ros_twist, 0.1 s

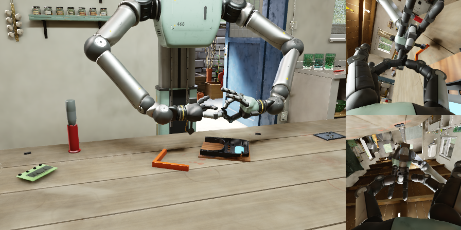R 439 13 925, 0 100 0, -100 0 9, 31, tips 0 -25 129, 23 103 129, 0 23 131, -23 103 129. L 444 26 927, 0 -100 0, -33 0 -94, 6, tips 0 13 129, 23 -78 145, 0 -10 131, -23 -77 146. Base. Camera 1482 -482 1211, -93 27 -26, 28 96 0

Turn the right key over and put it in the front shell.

right_twist: {linear: {x: 0.000, y: 0.000, z: 0.000}, angular: {x: 0.00, y: 0.00, z: 0.00}}
right_gripper: {position: 0.031}
right_thumb: {thumb_x: 0.000, thumb_y: 0.000, thumb_z: 0.000}
right_index: {index_x: 0.000, index_y: 0.000, index_z: 0.000}
right_middle: {middle_x: 0.000, middle_y: 0.000, middle_z: 0.000}
right_ring: {ring_x: 0.000, ring_y: 0.000, ring_z: 0.000}
left_twist: {linear: {x: 0.000, y: 0.000, z: 0.000}, angular: {x: 0.00, y: 0.00, z: 0.00}}
left_gripper: {position: 0.000}
left_thumb: {thumb_x: 0.000, thumb_y: 0.000, thumb_z: 0.000}
left_index: {index_x: 0.000, index_y: 0.000, index_z: 0.000}
left_middle: {middle_x: 0.000, middle_y: 0.000, middle_z: 0.000}
left_ring: {ring_x: 0.000, ring_y: 0.000, ring_z: 0.000}
cmd_vel: {linear: {x: 0.000, y: 0.000}, angular: {z: 0.00}}
